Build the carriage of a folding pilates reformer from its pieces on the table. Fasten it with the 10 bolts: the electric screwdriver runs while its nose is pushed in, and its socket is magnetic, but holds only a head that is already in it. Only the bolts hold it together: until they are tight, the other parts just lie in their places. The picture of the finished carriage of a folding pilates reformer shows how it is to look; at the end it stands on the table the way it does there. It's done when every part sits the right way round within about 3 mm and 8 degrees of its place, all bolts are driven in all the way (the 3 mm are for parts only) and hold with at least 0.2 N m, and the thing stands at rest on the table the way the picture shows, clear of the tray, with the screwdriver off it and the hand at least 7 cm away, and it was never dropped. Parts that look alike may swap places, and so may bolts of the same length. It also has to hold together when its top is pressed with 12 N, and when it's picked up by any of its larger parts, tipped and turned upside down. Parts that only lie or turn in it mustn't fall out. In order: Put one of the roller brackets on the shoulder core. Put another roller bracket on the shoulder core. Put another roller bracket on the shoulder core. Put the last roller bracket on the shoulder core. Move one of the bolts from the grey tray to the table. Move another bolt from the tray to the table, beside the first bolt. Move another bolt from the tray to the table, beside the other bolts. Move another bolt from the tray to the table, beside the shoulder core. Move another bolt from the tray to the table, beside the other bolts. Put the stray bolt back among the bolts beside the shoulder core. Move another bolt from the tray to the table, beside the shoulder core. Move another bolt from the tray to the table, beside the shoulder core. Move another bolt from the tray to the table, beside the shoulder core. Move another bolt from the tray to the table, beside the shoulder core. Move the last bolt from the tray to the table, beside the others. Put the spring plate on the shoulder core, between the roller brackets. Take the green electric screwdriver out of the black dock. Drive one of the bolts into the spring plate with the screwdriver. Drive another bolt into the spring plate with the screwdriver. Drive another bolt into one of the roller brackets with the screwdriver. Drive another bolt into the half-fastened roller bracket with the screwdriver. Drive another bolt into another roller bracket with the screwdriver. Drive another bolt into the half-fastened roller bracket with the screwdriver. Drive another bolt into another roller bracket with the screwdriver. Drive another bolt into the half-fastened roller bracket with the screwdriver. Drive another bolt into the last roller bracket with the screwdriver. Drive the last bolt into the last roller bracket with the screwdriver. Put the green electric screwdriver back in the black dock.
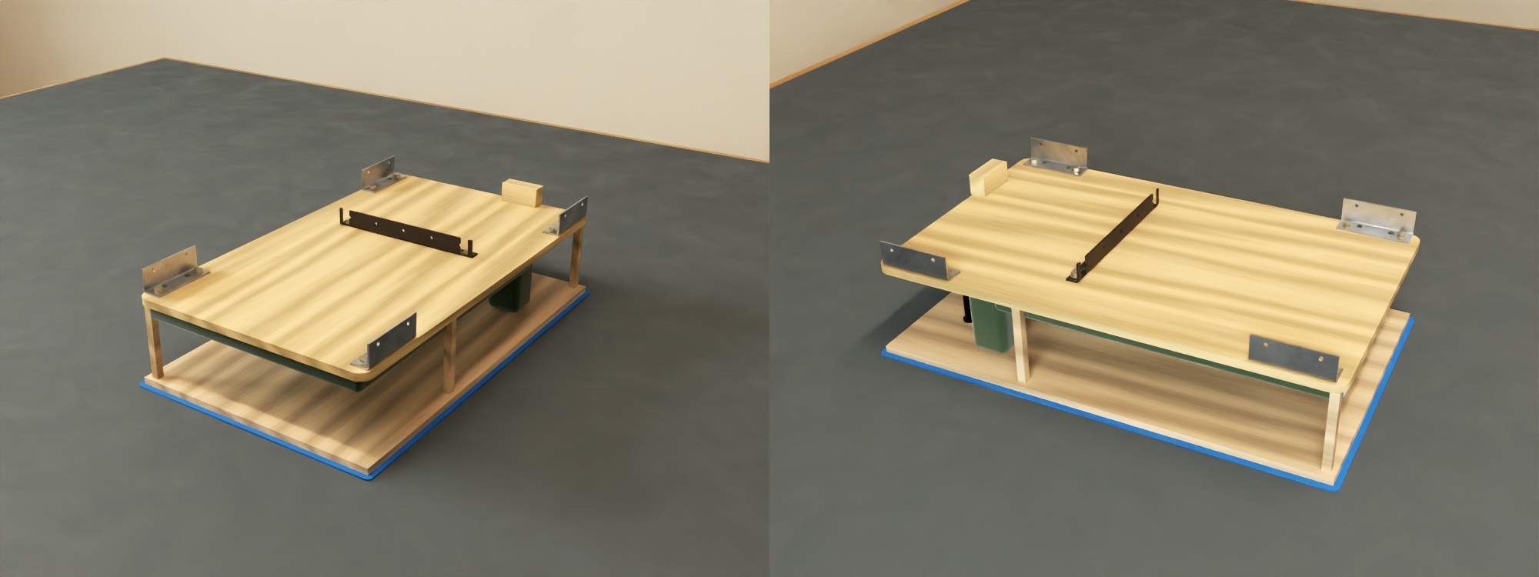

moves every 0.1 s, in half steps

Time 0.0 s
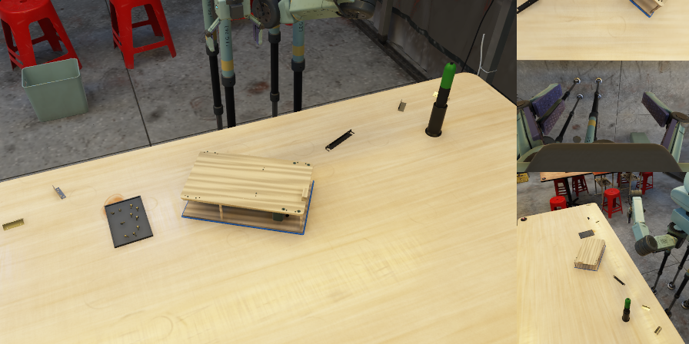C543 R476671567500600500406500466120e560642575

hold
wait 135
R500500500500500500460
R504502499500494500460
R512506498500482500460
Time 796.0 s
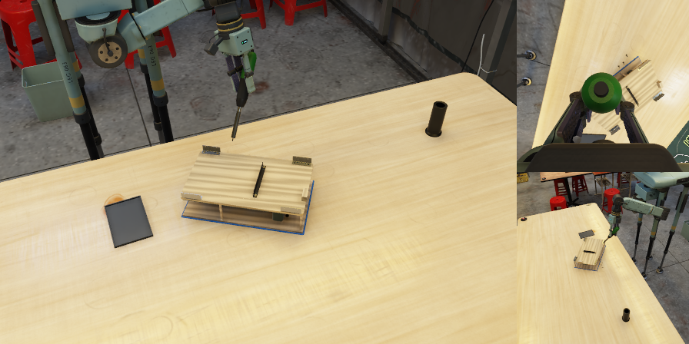C543 R483677527520597484561475425030e458653622

R468474406512548474500
R463484399512546474500
R462490397512544476500e509482407
R458492396514544475500
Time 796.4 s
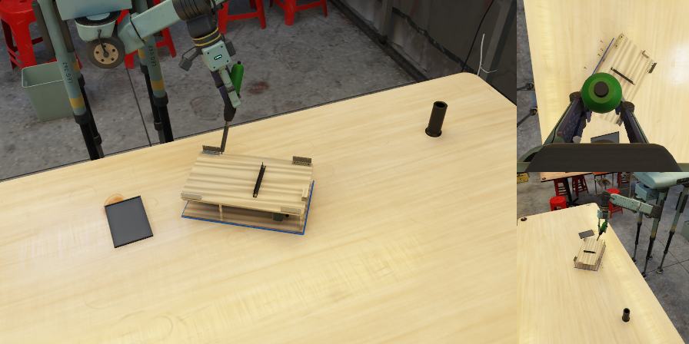C543 R475674506533593485528475407030e460647604

R454494394516544475500
R450492395518544473500
R448492395518542475500
R446492396518540477500
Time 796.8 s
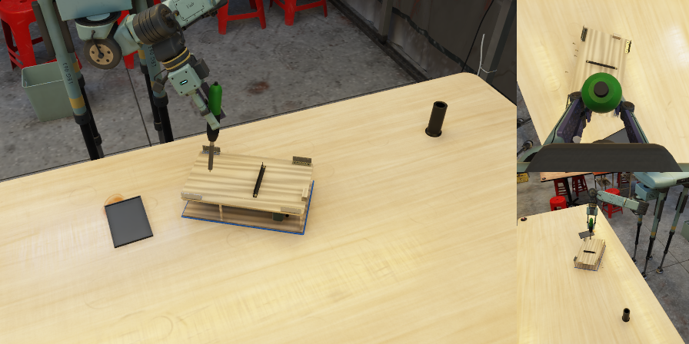C543 R466673487543589485498485401030e457641582

R447496403519538479500
R454500419517532481500
R465506439512524486500
R475508460507516491500
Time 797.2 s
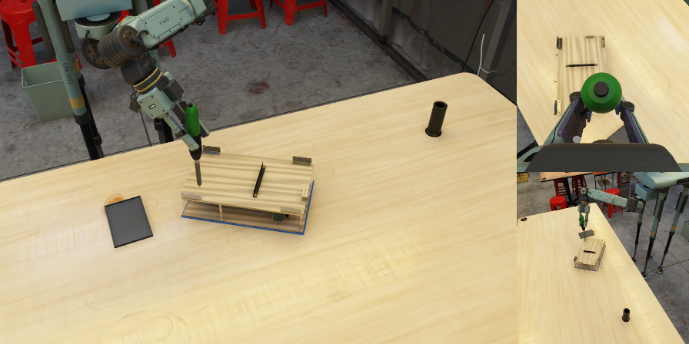C543 R456674469552584485473500404030e451637564

R488510480503508495500
R497508494
R500508500e506510497
R500506500500500500500
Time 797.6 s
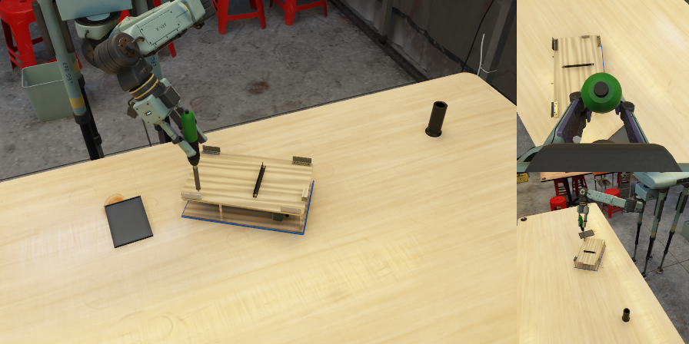C543 R455676467553584485471501404030e451638561

hold
hold
hold
hold
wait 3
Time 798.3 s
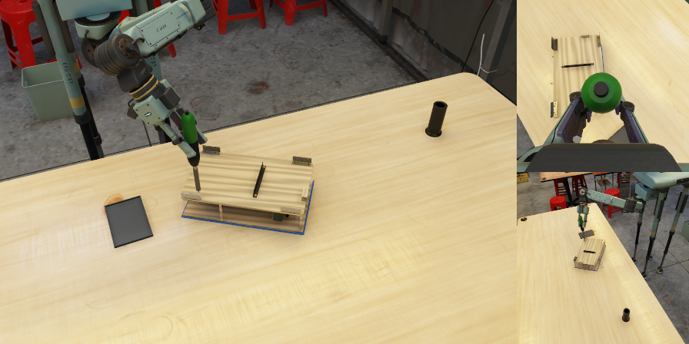C543 R455676467553584485471501404030e451639561

hold
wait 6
R498500502
R498502502
R498504502
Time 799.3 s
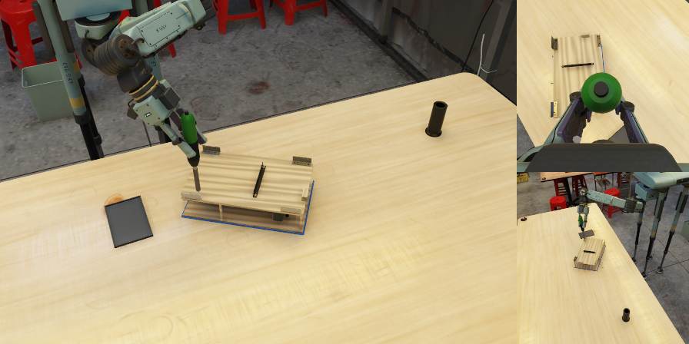C543 R455676467553584485470501404030e451639561

R499506504
R499506504
R498508502
R498508500
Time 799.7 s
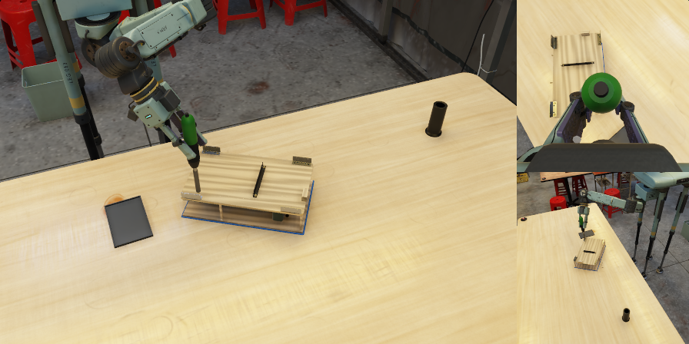C543 R455678468553584485471501404030e451640562

R498506498
R500504498
R500504498
R500502498
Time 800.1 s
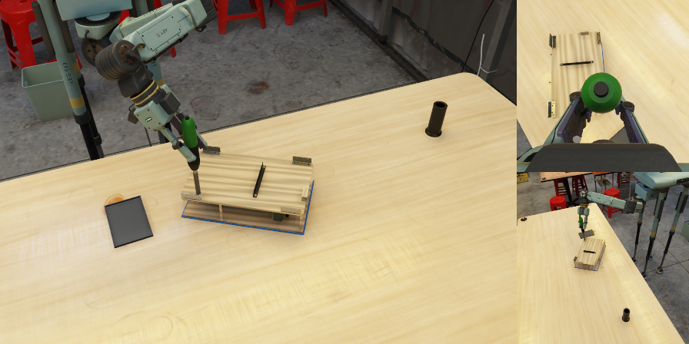C543 R455679467553584485471501404030e452640561

hold
R500498498
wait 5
R500498502
R500500502
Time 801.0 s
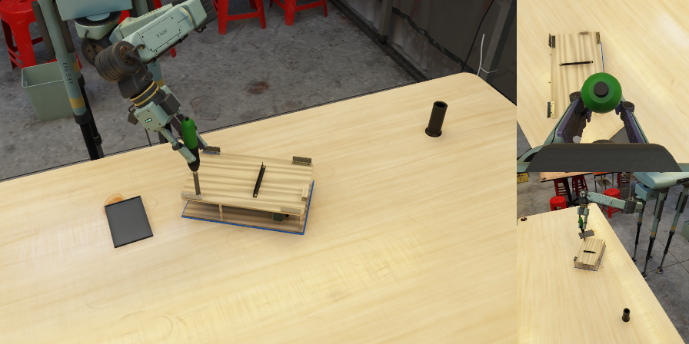C543 R455680467553584485470501404030e452640561

R501502504
R500504502
hold
R500498500
hold
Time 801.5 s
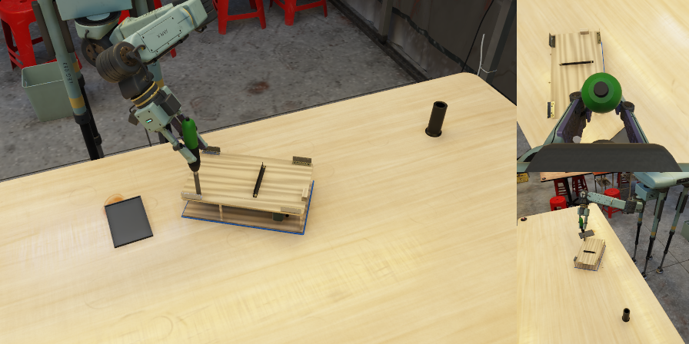C543 R455680467553584485470501404030e452640561

hold
R498498500
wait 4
R500498500
hold
R500498498
hold
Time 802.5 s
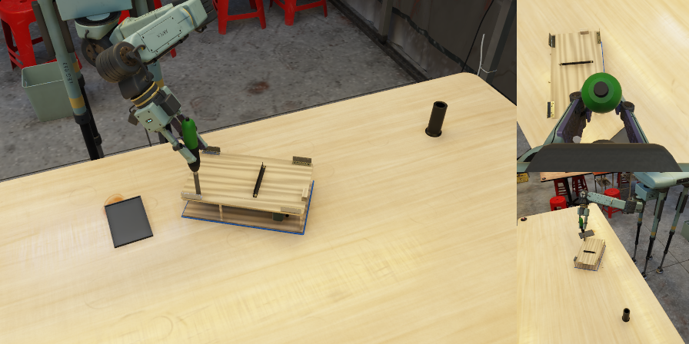C543 R455680467553584485471501404030e452640561

R502500500
R502502500
R502502500
R500502500
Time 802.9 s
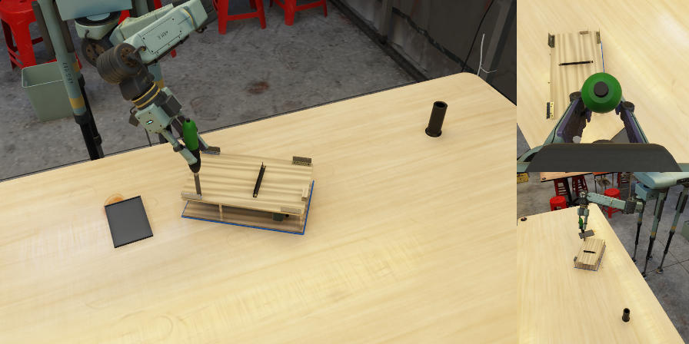C543 R455681467553584485471501404030e452641561

R500502500
R498504500
R500498500
hold
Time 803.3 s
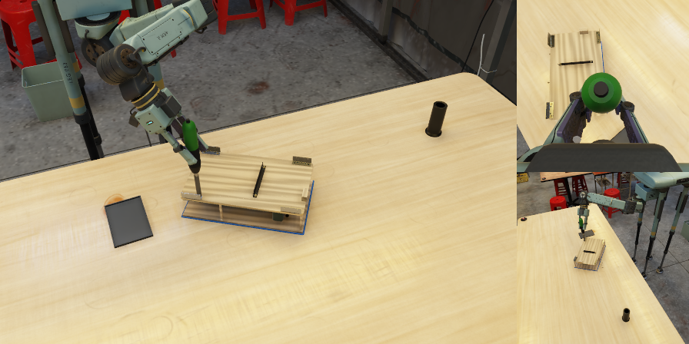C543 R455681467553583485470501404030e452641561

hold
hold
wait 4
R498498500500500498500
hold
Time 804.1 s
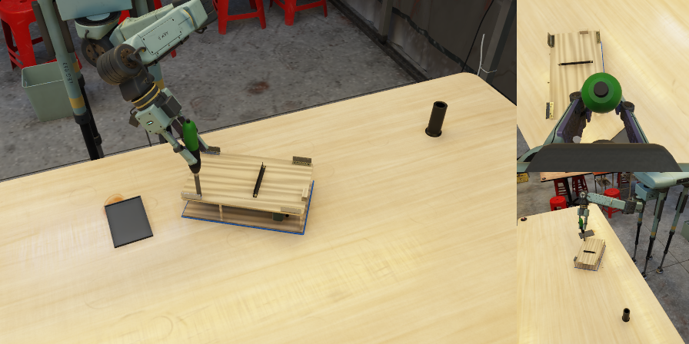C543 R455681467553583485470501404030e452641561

R498498500
hold
R498500500
hold
R498500502
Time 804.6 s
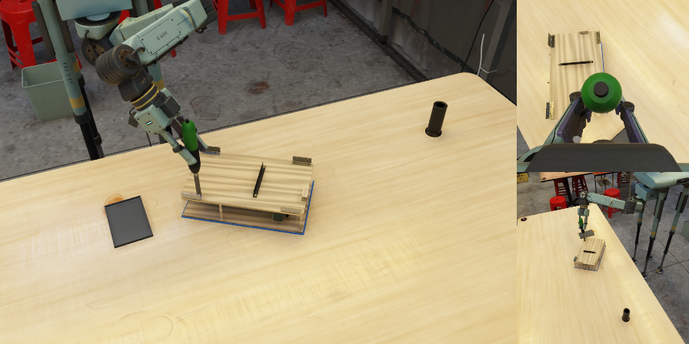C543 R455681467554583485471501404030e452641561

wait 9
R500500500
hold
R500502498
R500504498
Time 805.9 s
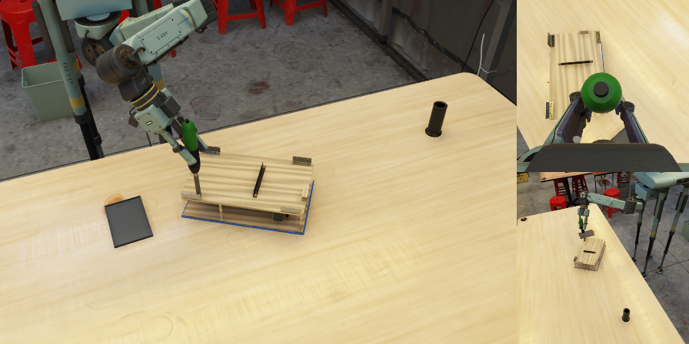C543 R455681467553583485471501404030e452641561

R502506498
R502510500
R502510500
R502510500
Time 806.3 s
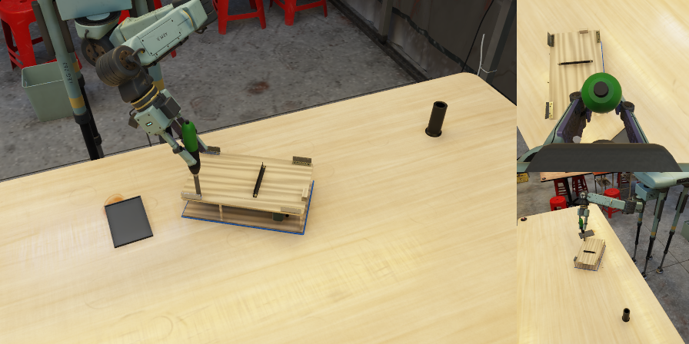C543 R455682467553583485470501404030e452641561

hold
hold
R502510500
hold
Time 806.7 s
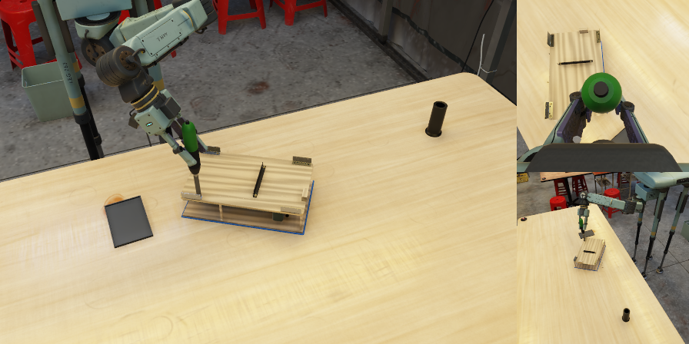C543 R455682467553583485471501404030e452641561

hold
R502508500
hold
hold
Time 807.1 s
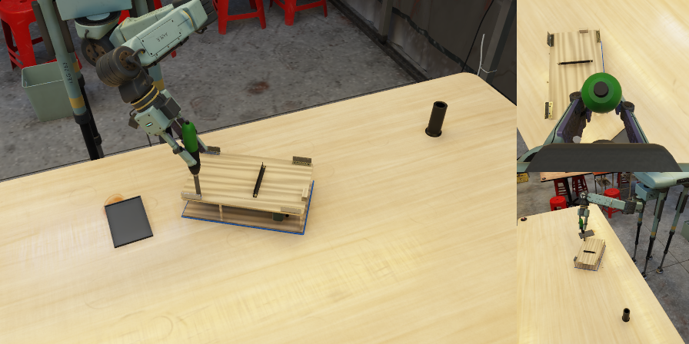C543 R455682467553583485471501404030e452641561

hold
R502510500
hold
R502510498
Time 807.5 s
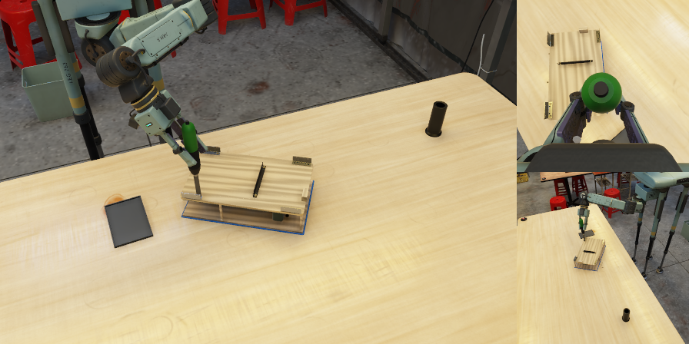C543 R455682467554583484471501404030e452641561

hold
hold
hold
hold
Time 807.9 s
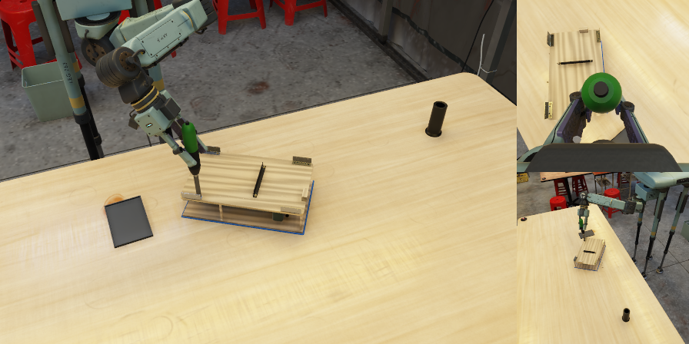C543 R455683467553583485471502404030e452641561

R502510500
hold
hold
hold
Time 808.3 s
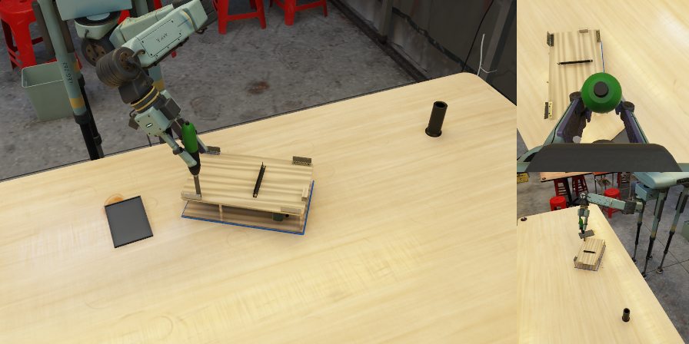C543 R455683467554583485471501404030e452641561

hold
hold
R502510500
R500510500
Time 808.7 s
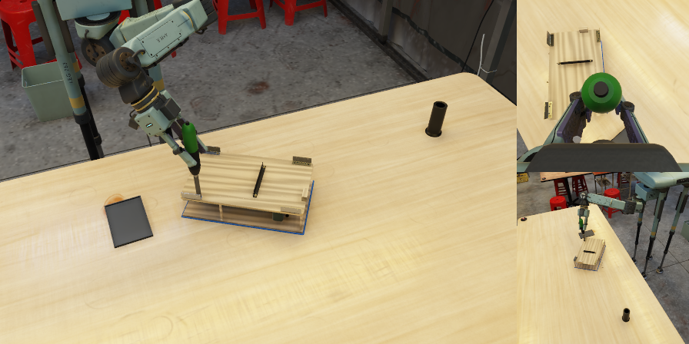C543 R455683467554583485471501404030e452641561

hold
hold
R502510500
hold
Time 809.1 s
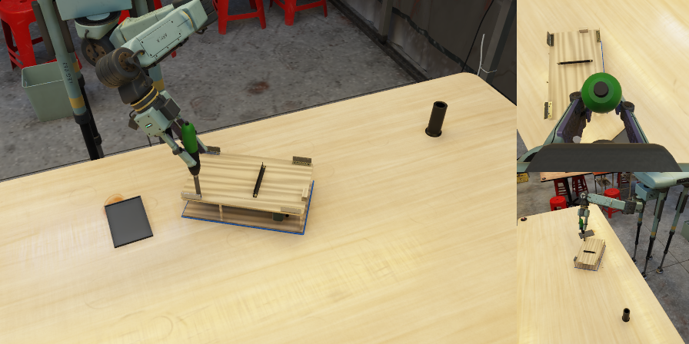C543 R454683467554583484471501404030e452641561

hold
hold
hold
hold
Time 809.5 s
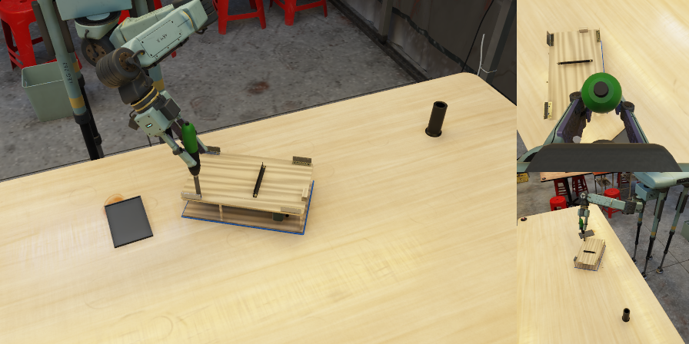C543 R454683467554583484471501404030e452641561

hold
hold
hold
hold
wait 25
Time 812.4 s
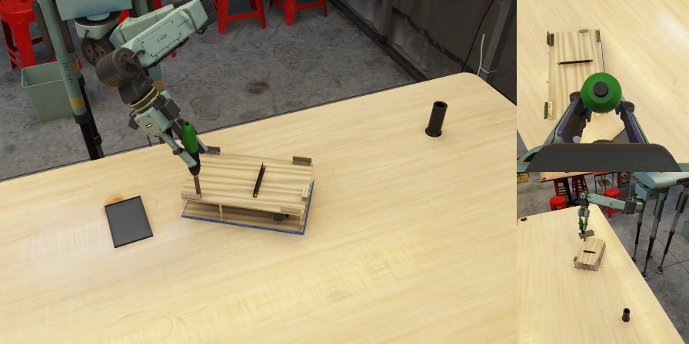C543 R454683467554583484471501404030e452641561

hold
hold
hold
hold
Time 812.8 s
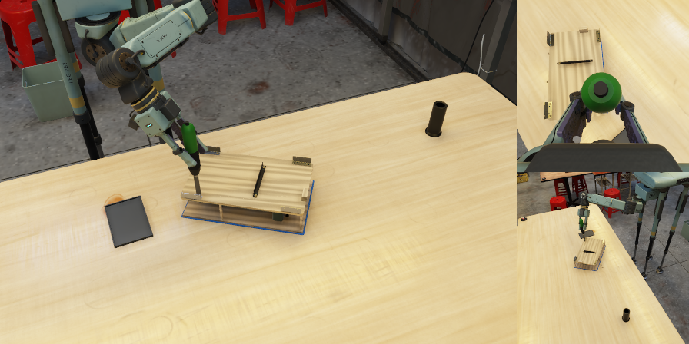C543 R454683467554583484471501404030e452641561

hold
hold
hold
hold
hold
